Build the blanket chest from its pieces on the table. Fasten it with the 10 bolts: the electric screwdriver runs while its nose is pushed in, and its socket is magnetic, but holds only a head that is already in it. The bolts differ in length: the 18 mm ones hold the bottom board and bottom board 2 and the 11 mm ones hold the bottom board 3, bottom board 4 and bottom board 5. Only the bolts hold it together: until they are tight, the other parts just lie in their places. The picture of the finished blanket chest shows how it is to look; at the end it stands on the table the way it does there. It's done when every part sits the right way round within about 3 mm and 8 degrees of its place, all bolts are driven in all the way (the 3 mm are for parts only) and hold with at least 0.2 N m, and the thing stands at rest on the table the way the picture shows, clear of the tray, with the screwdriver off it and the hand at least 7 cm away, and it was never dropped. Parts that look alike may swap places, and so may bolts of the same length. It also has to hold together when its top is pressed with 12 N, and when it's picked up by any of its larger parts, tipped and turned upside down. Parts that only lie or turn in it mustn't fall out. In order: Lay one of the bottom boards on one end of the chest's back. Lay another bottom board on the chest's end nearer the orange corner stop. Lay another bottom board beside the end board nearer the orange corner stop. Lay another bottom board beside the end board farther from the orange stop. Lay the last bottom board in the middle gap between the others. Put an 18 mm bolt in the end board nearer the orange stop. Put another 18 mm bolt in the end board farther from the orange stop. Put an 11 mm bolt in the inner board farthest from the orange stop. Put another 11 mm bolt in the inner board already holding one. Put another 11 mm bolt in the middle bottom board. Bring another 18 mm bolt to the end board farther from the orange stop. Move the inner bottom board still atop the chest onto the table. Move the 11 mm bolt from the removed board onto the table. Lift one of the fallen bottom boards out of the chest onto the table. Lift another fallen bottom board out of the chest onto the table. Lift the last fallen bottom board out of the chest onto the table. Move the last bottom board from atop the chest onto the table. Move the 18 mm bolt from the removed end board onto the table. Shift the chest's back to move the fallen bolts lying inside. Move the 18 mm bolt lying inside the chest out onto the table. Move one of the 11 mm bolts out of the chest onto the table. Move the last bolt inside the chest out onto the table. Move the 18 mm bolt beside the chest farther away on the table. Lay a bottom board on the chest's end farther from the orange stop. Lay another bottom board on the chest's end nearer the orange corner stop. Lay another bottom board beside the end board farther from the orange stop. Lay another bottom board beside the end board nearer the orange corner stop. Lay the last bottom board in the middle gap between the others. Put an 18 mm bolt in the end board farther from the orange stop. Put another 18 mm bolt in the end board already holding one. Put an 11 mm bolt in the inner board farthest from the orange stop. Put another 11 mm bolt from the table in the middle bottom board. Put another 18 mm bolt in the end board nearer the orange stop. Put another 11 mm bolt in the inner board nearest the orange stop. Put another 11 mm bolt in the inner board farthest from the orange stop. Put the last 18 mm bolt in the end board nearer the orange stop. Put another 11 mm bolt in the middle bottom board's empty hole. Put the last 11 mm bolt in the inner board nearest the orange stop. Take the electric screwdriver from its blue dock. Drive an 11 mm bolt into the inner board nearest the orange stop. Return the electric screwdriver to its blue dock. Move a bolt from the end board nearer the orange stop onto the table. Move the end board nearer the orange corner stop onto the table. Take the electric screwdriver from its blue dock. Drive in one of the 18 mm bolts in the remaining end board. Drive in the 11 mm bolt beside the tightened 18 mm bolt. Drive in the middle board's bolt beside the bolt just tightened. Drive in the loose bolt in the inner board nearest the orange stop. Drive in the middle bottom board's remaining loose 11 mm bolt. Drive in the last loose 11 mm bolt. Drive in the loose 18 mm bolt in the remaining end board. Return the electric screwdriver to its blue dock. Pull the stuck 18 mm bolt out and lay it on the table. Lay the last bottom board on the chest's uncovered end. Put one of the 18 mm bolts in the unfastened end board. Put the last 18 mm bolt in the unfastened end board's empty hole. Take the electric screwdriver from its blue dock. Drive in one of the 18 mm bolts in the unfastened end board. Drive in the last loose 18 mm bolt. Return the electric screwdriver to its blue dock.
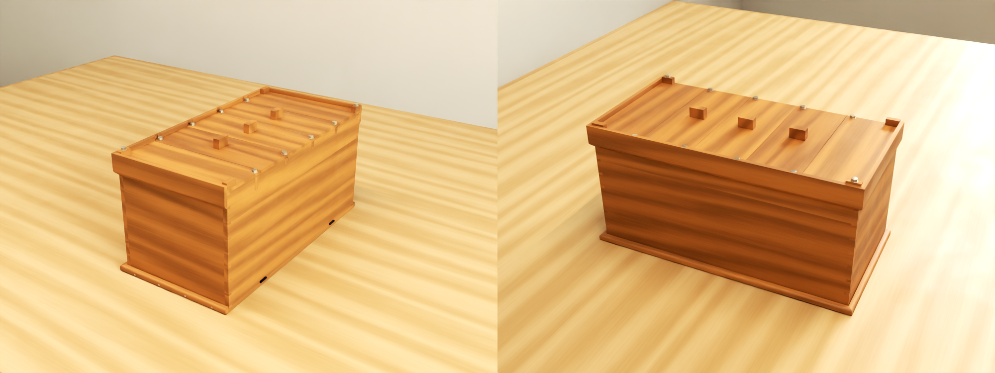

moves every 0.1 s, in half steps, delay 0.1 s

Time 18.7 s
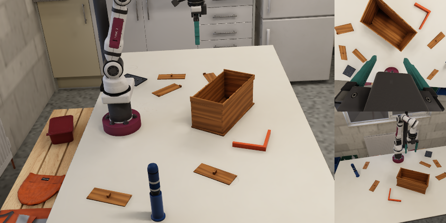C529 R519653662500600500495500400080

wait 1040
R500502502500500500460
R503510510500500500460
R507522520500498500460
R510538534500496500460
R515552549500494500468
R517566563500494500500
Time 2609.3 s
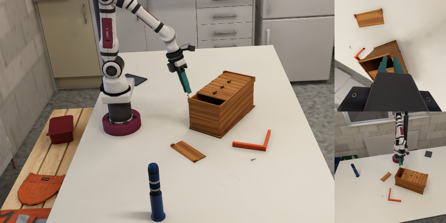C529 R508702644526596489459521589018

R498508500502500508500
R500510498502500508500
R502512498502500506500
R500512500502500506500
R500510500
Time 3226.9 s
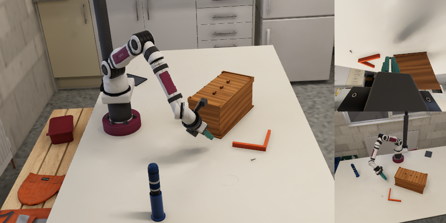C529 R525726599538579547432490572006

R474428572478492535500
R476424573476492533500
R478424575474492533500
R480428577472494534500
R478434577468494532500
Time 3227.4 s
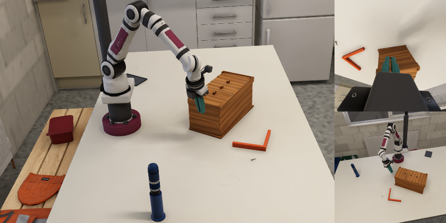C529 R519707617510595528431486571005

R476442573462494532500
R472458572458494532500
R474476566456494530500
R479498553459494526500
R484516541465496520500
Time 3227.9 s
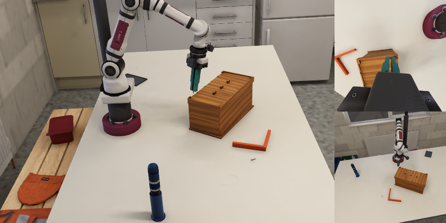C529 R513695636482598492430493571006

R489528527475498513500
R495532514484498507500
R496524504
R498514500
R498506500
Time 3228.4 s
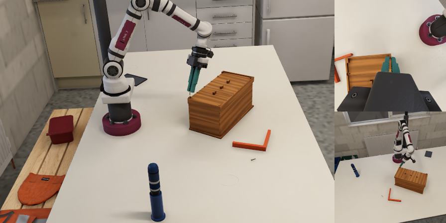C529 R510701642472592472429500570006

hold
hold
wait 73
R500500500498500498500
R498500498496500496500
R498500498494500492500
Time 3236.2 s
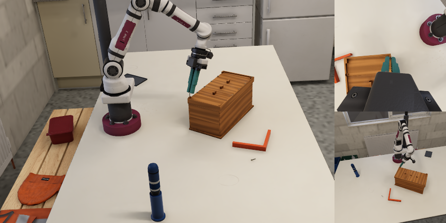C529 R510702642473592472429500570006

R498500498494500492500
R500500500494500494500
R500504500496500496500
R500506500
R500506500
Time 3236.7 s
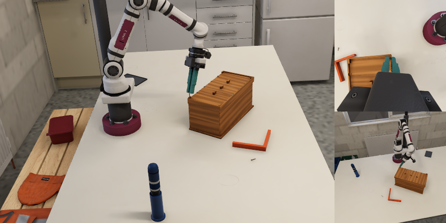C529 R509703642478592467429508570006

R500506500
hold
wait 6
R500500500500500500508
R500502500
R500506498
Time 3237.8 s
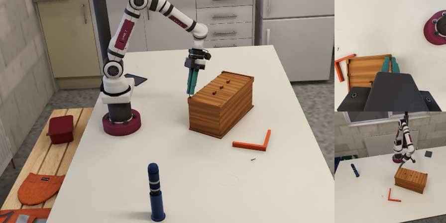C529 R509703642478592467429508570006

R498508498
R498508500500500500514
R498506500500500498506
R500502500
hold
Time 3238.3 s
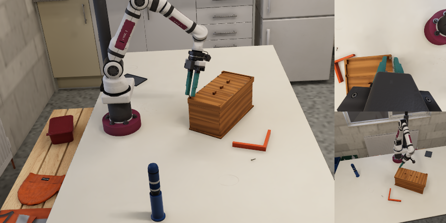C529 R509705642479592467429509570012

hold
R500498500
R500494500
R500486500
R502480500
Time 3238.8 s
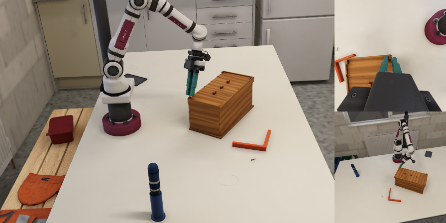C529 R509705642479592467429509570012

R502478500
R500480498
R500484498
R500488500
hold
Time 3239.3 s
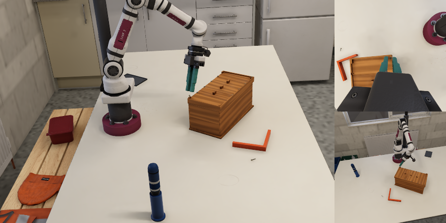C529 R509700642479592467429509570012

R500498500
hold
hold
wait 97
R500498500500500500510
R504494496504502498500
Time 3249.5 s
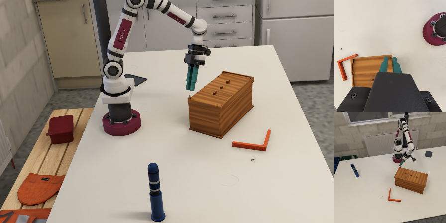C529 R509699642479592467429509570012

R509490489510502493500
R521482477519504487500
R532476464527506481500
R543478450533506476500
R553484439537506472500
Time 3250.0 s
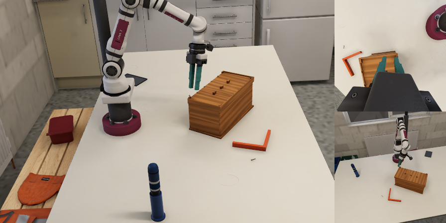C529 R515694636488598483433505574022

R562498429536508468500
R566514424532508468500
R566524422528506470500
R564530422526506471500
R560538425524506471500
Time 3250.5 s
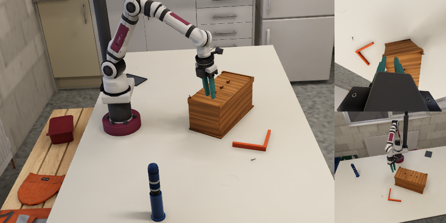C529 R531696617513598514438497578022

R556546427522506471500
R552552429520506469500
R550554429518508469500
R548558433518508471500
R549564437518508469500
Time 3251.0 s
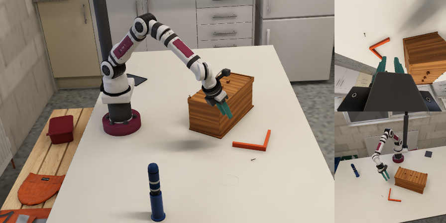C529 R545708598538587532441496581022

R547566441518508469500
R547566443516508469500
R545570445516508467500
R543572452516510465500
R536570462514510467500
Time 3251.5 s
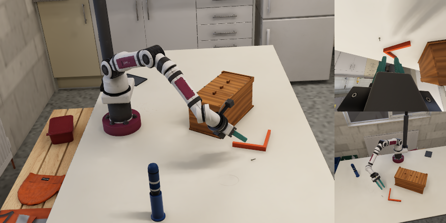C529 R556725583561567542445498584022

R526564469512508471500
R517552479509506479500
R511538489505506486500
R508522496
hold
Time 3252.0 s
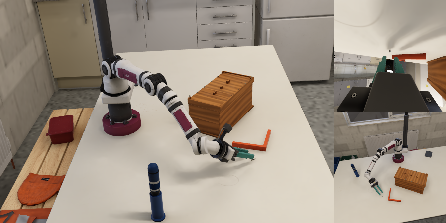C529 R561738576574551544449500586022

hold
hold
hold
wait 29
R500500500500500500488
R502502502
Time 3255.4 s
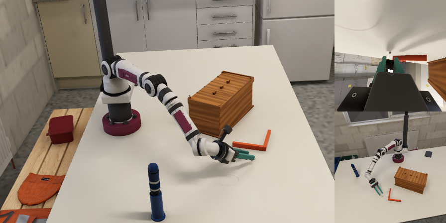C529 R562738576575550543450501587022

R506504502
R508508502
R506512504
R506514506
R506512504
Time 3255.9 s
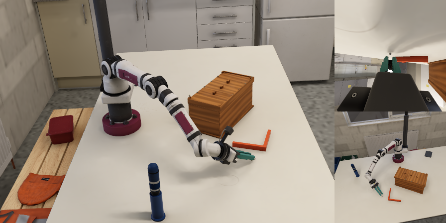C529 R563740577575550543450500586010

R504512502
R502510500
R502506500
R500504500
hold
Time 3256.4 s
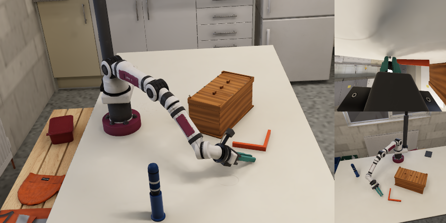C529 R564742577575550543450501586010

R500502500500500500490
hold
hold
hold
hold
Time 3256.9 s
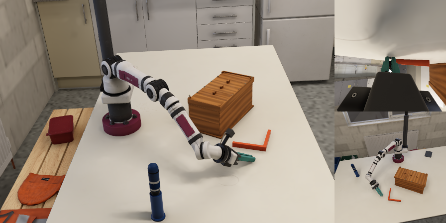C529 R564742577575550543450501586006

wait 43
R500498500
R498492502498500500500
R498482506492496502500
R495472512484492507500
R491466523473486512500
R486460535463480514500
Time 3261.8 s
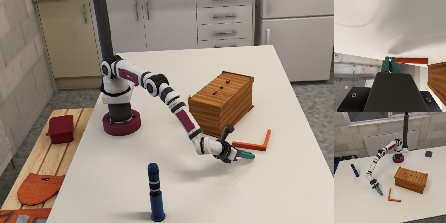C529 R563738579572556541447506585006

R485450547459476516500
R483442555455474518500
R481434561455472520500
R478428565455470520500
R476428565457468520500
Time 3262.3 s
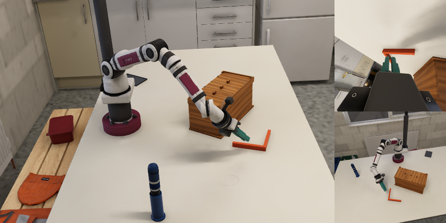C529 R559726591557577529431526568006

R476428565459468520500
R478428565461470522500
R476426565461470522500
R476430565459468522500
R474436566459466522500
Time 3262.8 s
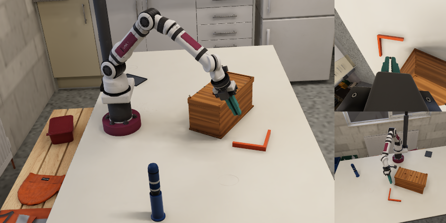C529 R553707608537592509412532535006

R475448563459466524500
R477460559459466524500
R479480555459466526500
R481496551459468526500
R484510541465470524500
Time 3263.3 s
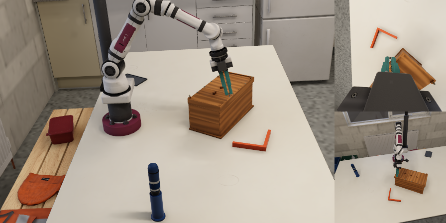C529 R546696624519597482402519496006

R490520529471474520500
R495528518479482513500
R497530510486490509500
R498524506
R498516502
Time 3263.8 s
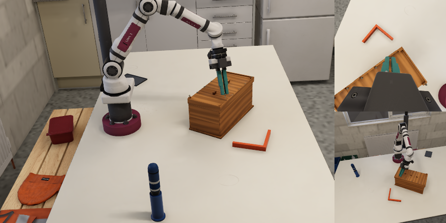C529 R543701631510592462403500475006

R500508500
R500504500500500500500
R500500500
hold
hold
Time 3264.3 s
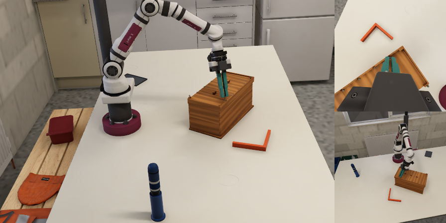C529 R543703631509592462403499474006

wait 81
R502502500
R502504500
R502506500
R500508500
R500508498
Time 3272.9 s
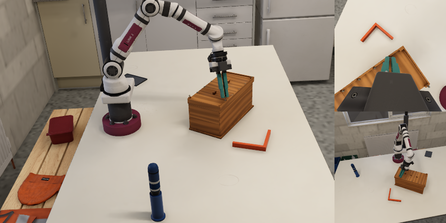C529 R544704631509592462403499474006

R500506498
R500506498
hold
hold
hold
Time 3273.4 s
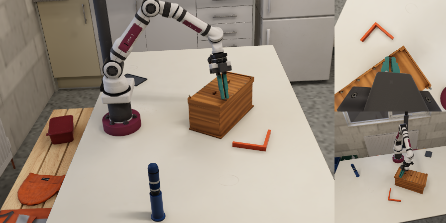C529 R544706631510592462403499474006

hold
hold
hold
hold
R500500500498500500508
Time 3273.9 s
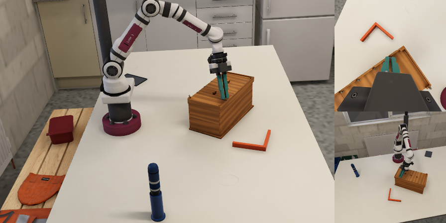C529 R544706631510592462403499474006

hold
R500500498500500500514
R500500498500500500506
R500498500
R500494500
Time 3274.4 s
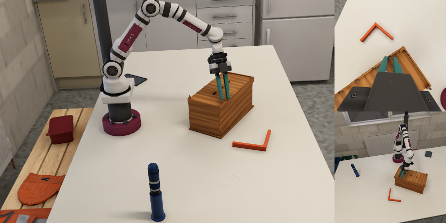C529 R544706630510592461403499474012

R500488500
R500484500
R500482500
R502486500
R502490500
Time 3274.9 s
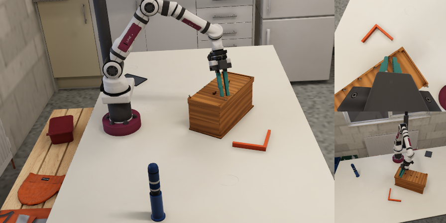C529 R544702630510592461403499474012

hold
hold
hold
hold
hold
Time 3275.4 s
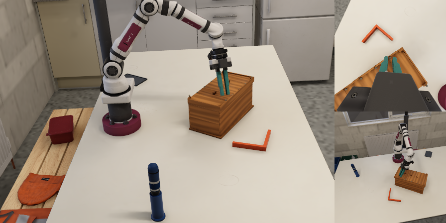C529 R544701630510592461403499474012

hold
hold
hold
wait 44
R500500500502500500540
R496496494502498502540
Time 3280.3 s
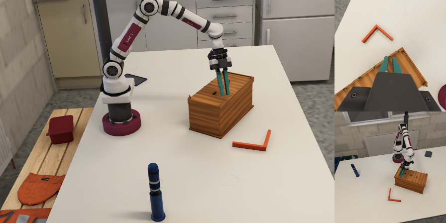C529 R544701630510592461403499474012

R487490485502498502540
R476484467504496502540
R465478452506492502528
R454476432506490502500
R446476419506490502500
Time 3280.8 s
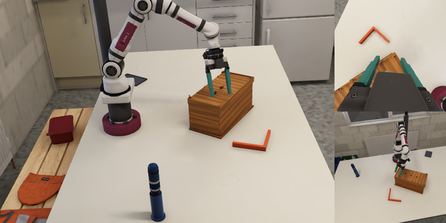C529 R537697620511594466405500468062

R439480411504492502500
R437484411504492500500
R437488409502492500500
R437488407500492500500
R437490405500492500500
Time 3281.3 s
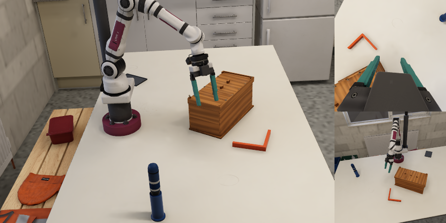C529 R523693600514595471408502462062

R437492405500494500500
R439492405498494498500
R441494407498494498500
R441498409496494498500
R441502411496492498500
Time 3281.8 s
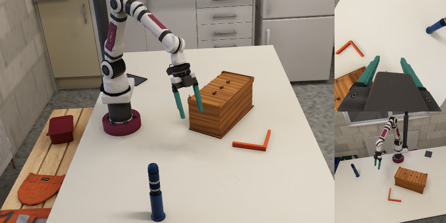C529 R505691573519594473411505455062

R439500409496492498500
R439496405494494498500
R439496403494494498500
R441500401494494498500
R439502403492494498500
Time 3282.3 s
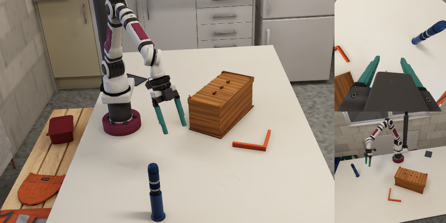C529 R491691551523593472414506449062

R437502403490492497500
R435500405488492497500
R437498405486492497500
R447508409486492499500
R459520414486494499500
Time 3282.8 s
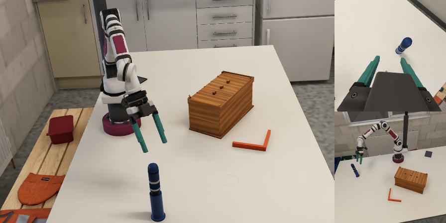C529 R475691527528590466419504442062

R476534431486496499500
R491542448490498501500
R502538466494498500500
R507530480
R506518492
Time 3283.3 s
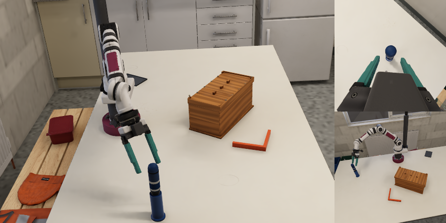C529 R471700513530587461421500439062

R504506498
hold
hold
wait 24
R500502498500500500488
R502506496
